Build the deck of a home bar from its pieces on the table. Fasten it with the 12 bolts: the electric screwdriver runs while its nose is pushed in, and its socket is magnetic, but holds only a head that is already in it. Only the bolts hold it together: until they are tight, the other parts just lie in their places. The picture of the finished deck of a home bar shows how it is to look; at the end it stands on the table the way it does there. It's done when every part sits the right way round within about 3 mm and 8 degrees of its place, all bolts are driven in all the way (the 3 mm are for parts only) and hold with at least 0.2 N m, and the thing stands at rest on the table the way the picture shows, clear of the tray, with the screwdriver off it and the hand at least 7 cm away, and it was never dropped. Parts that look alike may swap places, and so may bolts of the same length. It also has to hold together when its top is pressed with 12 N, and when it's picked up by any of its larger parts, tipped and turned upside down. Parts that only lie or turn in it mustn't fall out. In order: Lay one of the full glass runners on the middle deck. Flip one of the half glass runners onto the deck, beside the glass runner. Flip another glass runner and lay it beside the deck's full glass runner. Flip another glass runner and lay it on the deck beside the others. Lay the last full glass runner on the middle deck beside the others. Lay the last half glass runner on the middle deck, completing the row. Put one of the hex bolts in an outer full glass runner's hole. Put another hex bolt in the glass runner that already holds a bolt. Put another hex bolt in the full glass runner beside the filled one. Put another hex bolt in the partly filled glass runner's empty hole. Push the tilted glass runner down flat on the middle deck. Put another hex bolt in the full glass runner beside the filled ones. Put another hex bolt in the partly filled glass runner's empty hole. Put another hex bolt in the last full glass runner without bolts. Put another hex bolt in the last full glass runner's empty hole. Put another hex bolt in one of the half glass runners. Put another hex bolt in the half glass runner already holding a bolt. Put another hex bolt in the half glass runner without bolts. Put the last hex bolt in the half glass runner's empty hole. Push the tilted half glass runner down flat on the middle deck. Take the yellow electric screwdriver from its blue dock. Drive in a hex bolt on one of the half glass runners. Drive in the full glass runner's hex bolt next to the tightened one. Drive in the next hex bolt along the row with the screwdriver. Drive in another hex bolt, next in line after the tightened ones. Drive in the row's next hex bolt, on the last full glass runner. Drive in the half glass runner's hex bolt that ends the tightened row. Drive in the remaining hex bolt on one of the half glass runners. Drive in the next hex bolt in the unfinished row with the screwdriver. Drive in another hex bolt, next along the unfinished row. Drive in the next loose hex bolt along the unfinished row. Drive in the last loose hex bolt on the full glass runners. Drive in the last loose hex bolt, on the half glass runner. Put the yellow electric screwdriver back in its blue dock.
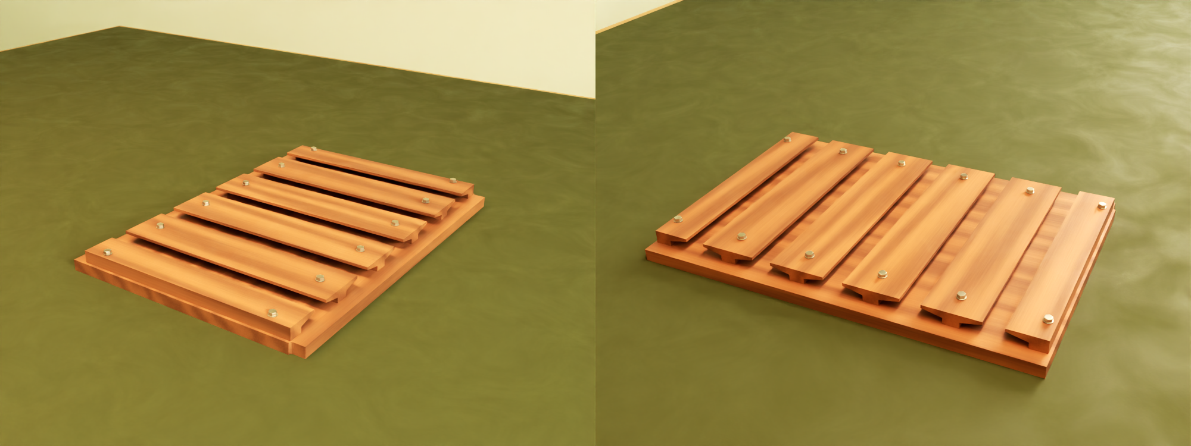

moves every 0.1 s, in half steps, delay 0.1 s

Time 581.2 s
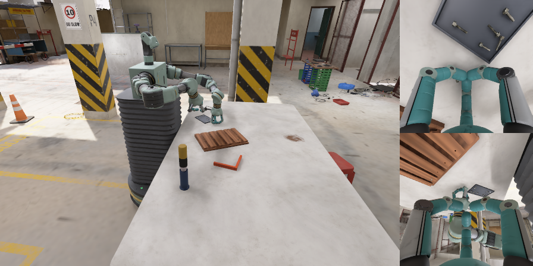C527 R502624574525582551441471575013t500485633i513508632m487507633e446574487 L533673625498599513483487598001t500509631i507497630m493496630e513603684

L498500502t500498500
hold
hold
Lt500498499i497501499m503501499
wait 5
L498500502
L498496502
R504498506 L498486502
R514500513e520494509 L498472502498500500500
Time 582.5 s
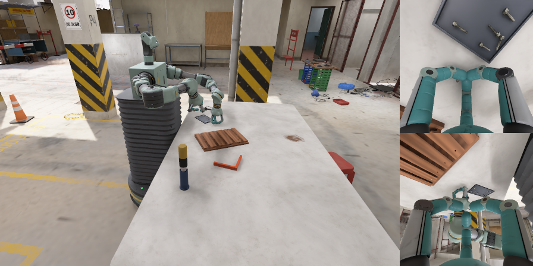C527 R502624574525582551441471575013t500485633i513508632m487507633e446574487 L533673625498599513483487598000t500508631i507497631m493496631e513603684

R531504525 L498454496492504502500t500498499
R550506542 L500438488480512503500
R572508561 L505432476460524506500
R589512575 L509436462438536510500
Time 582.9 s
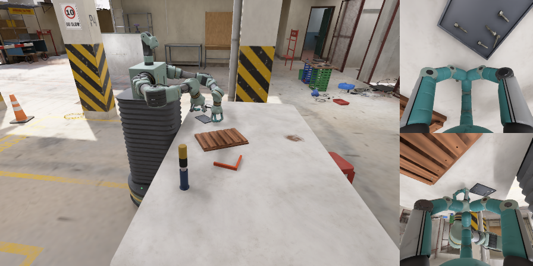C527 R505624576525582551441471575013t500485633i513508632m487507633e451573489 L532668624497599510485490598000t500508631i507497631m493496631e514600685

R603514586 L514446448415548513500
R609516592 L518456437399556514500m503502498
R605520592502500498500e607510590 L523464433393558514500t500498499
R597524588 L522470435397556512500
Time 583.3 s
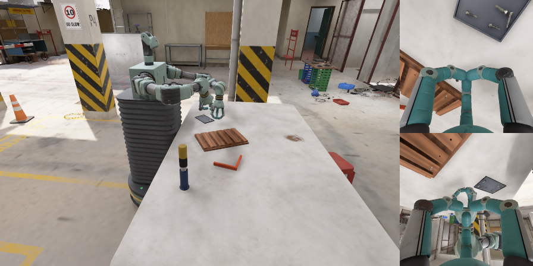C527 R520627588525582551441471575013t500485633i513508632m487507633e467574499 L534659616489596475506526596000t500508631i507497631m493496631e511605695

R581532579 L520474445412548511500i497501498e479562485
R562540566500500498500 L514482454432536507500
R542540552 L509488468454524504500
R525530537 L505490482472512501500
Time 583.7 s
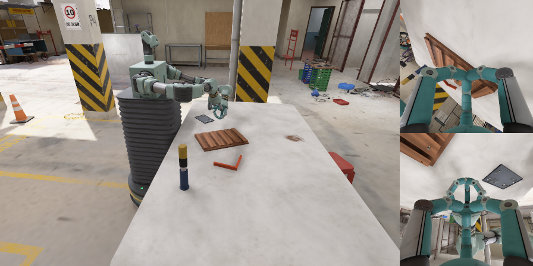C527 R534632600525582552440471575013t500485633i513508632m487507633e480576512 L537655606471573439526568569000t500508632i507497631m493496631e508614695

R513520523
R504512512
hold
L498498500500500500500
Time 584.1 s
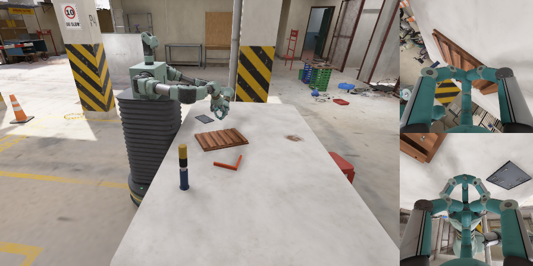C527 R538636605525582552440471575013t500485633i513508632m487507633e484579516 L538654604467565432529576559000t500508632i507497631m493496631e507617694

hold
hold
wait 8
R496504496
R494514490
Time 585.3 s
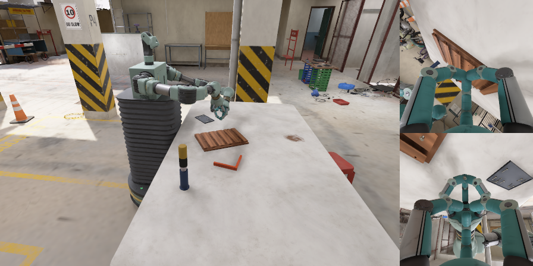C527 R538636605525582552440471575013t500485633i513508632m487507633e484580517 L538654604467565432529576559000t500508632i507497631m493496631e507617694

R493532482
R489548476e490526488
R491558478
R494558488
